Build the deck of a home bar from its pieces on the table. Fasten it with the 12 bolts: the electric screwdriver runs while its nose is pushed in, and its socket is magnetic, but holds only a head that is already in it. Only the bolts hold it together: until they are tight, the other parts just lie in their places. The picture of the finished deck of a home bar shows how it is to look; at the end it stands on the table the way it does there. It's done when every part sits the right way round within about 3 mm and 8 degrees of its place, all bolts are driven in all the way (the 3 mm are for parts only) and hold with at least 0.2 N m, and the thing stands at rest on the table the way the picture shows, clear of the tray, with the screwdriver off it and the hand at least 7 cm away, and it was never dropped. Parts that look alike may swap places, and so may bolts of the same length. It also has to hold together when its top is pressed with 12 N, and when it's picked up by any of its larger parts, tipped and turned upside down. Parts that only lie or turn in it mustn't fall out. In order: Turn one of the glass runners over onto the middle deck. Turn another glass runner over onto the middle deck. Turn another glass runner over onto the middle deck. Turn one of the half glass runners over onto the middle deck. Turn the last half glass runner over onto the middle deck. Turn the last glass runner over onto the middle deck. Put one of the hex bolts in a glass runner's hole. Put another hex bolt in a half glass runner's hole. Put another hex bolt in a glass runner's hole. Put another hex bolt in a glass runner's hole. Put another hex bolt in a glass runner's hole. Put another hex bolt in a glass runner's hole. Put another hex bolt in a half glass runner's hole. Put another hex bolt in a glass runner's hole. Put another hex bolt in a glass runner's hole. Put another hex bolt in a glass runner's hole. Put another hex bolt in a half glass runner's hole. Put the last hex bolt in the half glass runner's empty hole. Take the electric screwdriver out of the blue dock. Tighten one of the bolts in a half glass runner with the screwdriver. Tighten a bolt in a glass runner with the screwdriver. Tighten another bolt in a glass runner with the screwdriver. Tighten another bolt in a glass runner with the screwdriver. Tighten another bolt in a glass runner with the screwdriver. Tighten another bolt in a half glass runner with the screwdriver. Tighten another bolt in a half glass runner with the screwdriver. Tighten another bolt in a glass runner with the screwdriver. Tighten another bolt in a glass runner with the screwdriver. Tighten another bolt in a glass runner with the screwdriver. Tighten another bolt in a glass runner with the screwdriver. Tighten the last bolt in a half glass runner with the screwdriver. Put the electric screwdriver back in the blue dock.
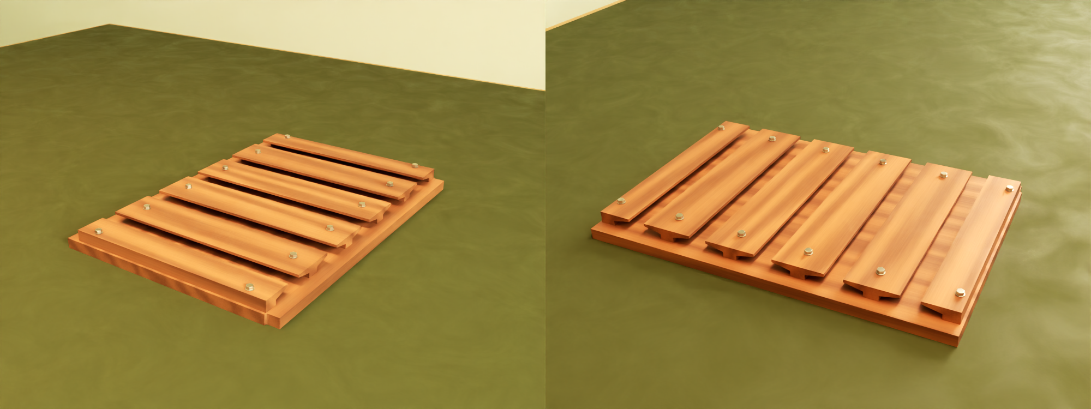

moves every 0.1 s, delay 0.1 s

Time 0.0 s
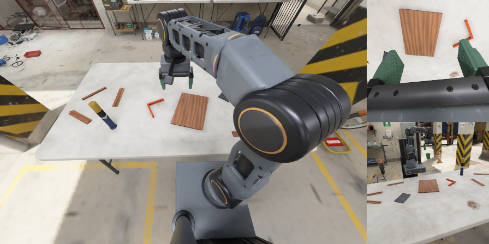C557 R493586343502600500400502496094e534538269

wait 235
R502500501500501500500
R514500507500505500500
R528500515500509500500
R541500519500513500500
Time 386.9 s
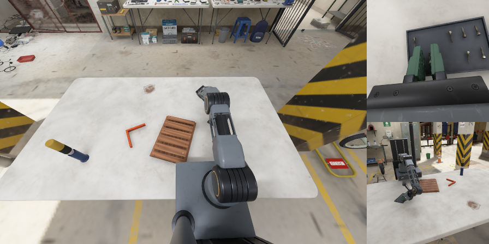C557 R564680380566555448438500422013e536605336

hold
R500501500
R500501500500500500487
hold
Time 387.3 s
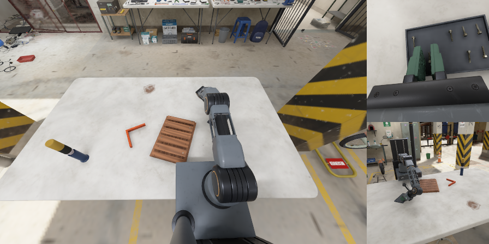C557 R564681380566555448438500422013e536606336

hold
hold
hold
hold
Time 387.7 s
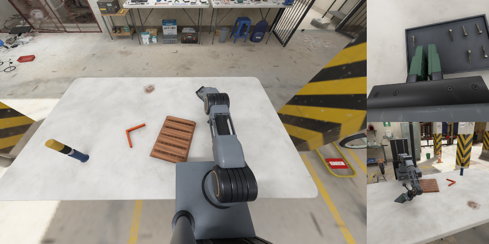C557 R564681380566555448438500422006e536606336

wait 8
R500498500
R500494500
R497488498501501501500
R491482494503502502500
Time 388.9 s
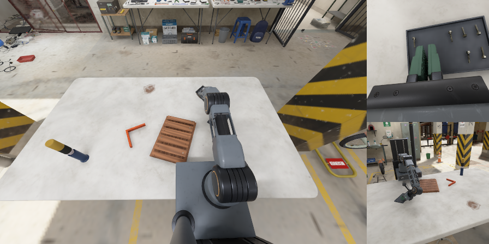C557 R564680380566555448438500422006e536605336

R481479488506504503500
R469482479510506505500
R460486473513509506500
R456489470514510507500
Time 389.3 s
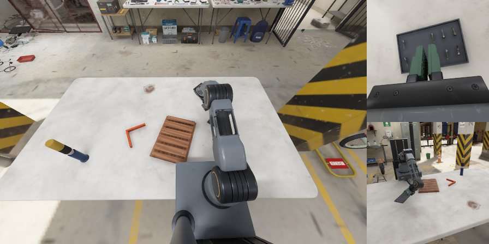C557 R555672374560564451433505426006e533591333

R455491470515510507500
R455493471515510508500
R455495472515510508500
R456496471514510508500
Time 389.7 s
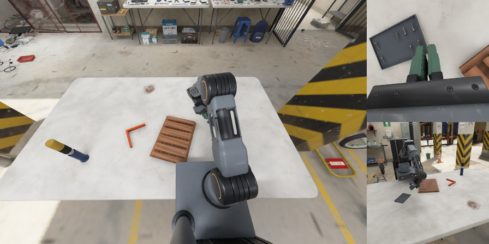C557 R537669361546579459423513438006e527572323

R456497471514510508500
R456497472515510507500
R455498474515510507500
R453499473515510508500
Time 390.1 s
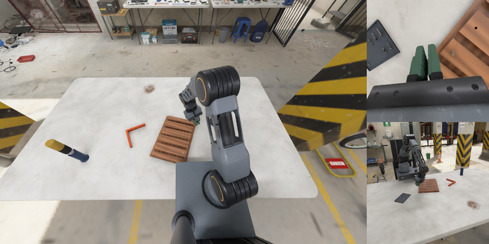C557 R519668349533590472414517452006e522560312

R454500473514510508500
R454500473514510508500
R453501473515509508500
R454502473515509508500
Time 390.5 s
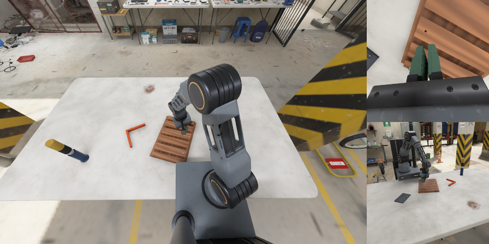C557 R500668338520597489407516468006e517553300

R455502472515509508500
R455502472515510507500
R455503473514509507500
R456505475514509507500
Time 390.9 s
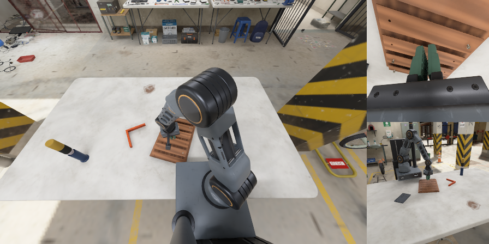C557 R481669326510599509402512484006e511549290

R459507477513508507500
R463508478512507507500
R469510481509506506500
R478512487506505504500
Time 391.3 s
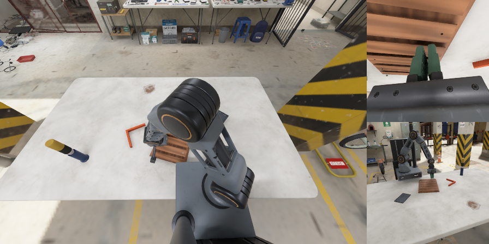C557 R465672317503596526400504496006e503550282

R486513493504503502500
R494512497502501501500
R498509500
R500504501
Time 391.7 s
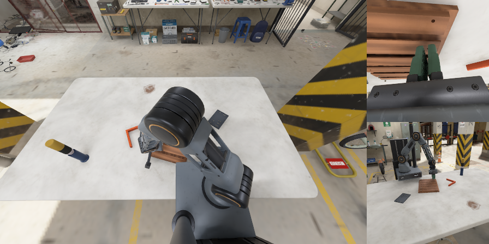C557 R460677314501595531400502500006e496554280

hold
hold
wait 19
R501502500
R501503500
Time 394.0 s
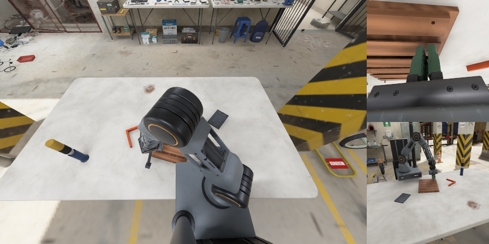C557 R460677314501595531400501500006e495555281

hold
R500502500
hold
R500502500
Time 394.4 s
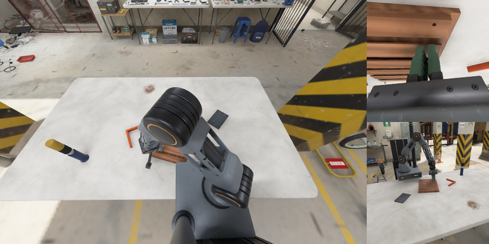C557 R460678314501595531400501500006e495555281

R500502500
R500502500
R500502500
R500502500500500500514
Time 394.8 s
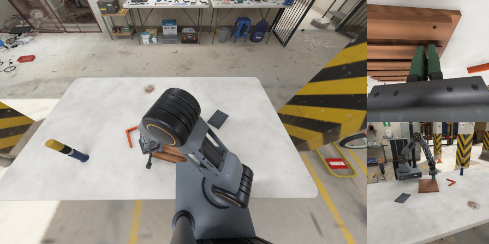C557 R460679314501595531400501500006e494556281

R500501500500500500504
hold
hold
hold
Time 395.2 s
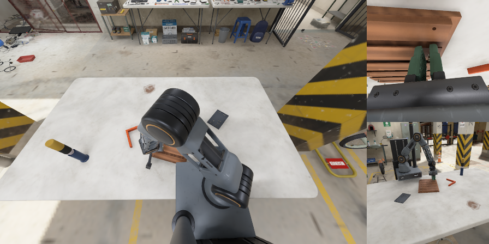C557 R460680314501595531400501500015e494556282

hold
hold
hold
hold
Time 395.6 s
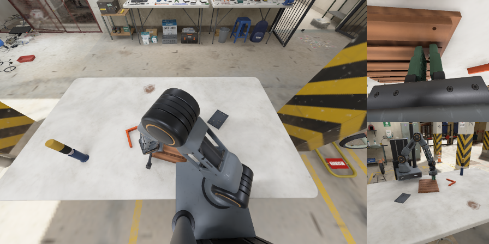C557 R460680314501595531400501500010e494556282

hold
hold
hold
hold
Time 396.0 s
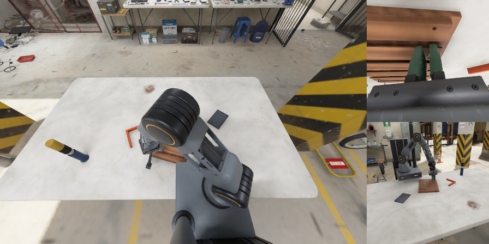C557 R460680314501595531400501500010e494556282

hold
hold
hold
hold
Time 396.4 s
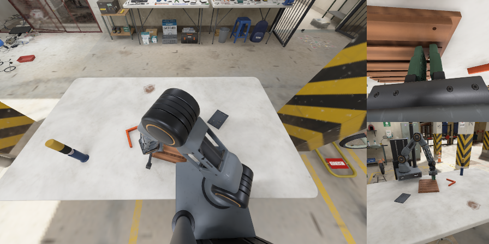C557 R460680314501595531400501500010e494556282

hold
hold
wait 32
R500497500
R501493500
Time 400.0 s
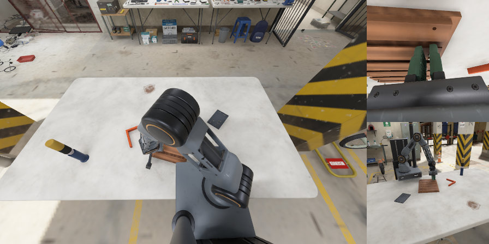C557 R460680314501595531400501500010e494556282

R506487502498499499500
R513481505496497498500
R524481509493495496500
R533486513490493495503
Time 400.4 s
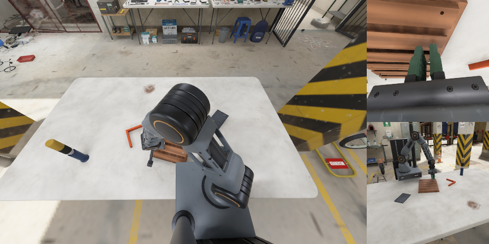C557 R463675315502596528400503498010e499553281

R539491516487492494500
R542493517485491493500
R544493518485490492500
R545494520485489492500
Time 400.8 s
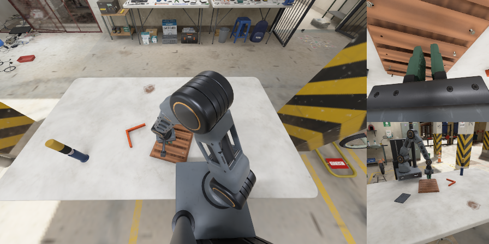C557 R480670322509599509402510484013e509549286

R546496521485489492500
R546498521484489492500
R546499521484489492500
R547500521485489491500
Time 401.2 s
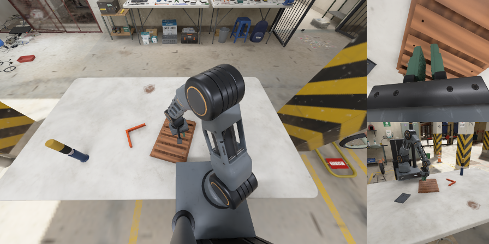C557 R499668330520597488407515467013e516549294

R546501521485489491500
R546502522485489491500
R546502522485490492500
R547502522485489491500
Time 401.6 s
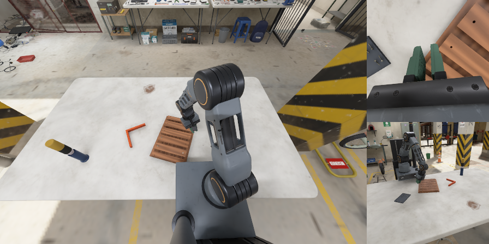C557 R518668339533590471415515450013e521555304

R545502523485489491500
R544503524485489491500
R545504524485489491500
R545506523485489491500
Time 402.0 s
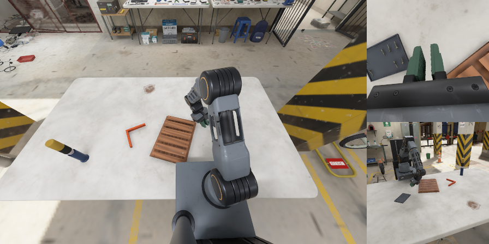C557 R537669348547578458425511435013e525563315

R546509523485489491500
R545511523486489492500
R538513520488490493500
R530513516490492494500
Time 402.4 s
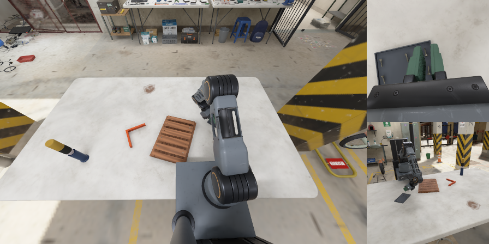C557 R555672358561562451435503424013e531576326

R519513510494494495500
R510513505497496497500
R503509502
hold
